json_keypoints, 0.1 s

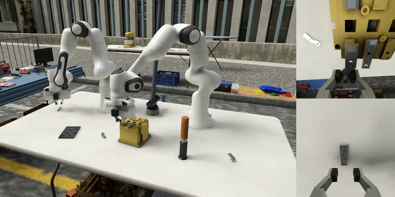R 193 -732 58, 0 4 -100, -44 90 3, 30. L 470 -27 152, 0 -2 -100, 11 99 -2, 17. Camera 1435 522 689, -87 -34 -35, -36 93 0
{"right": {"points": [192.9, -736.9, 177.7, 204.5, -754.8, 57.0, 182.2, -709.6, 58.7]}, "left": {"points": [470.8, -25.2, 271.5, 472.3, -8.7, 151.2, 468.3, -45.8, 151.9]}}

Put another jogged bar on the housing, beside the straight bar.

{"right": {"points": [185.5, -742.7, 157.8, 196.9, -765.0, 37.8, 174.2, -719.9, 37.9]}, "left": {"points": [470.5, -25.4, 255.5, 471.6, -13.7, 135.3, 468.7, -41.1, 135.8]}}
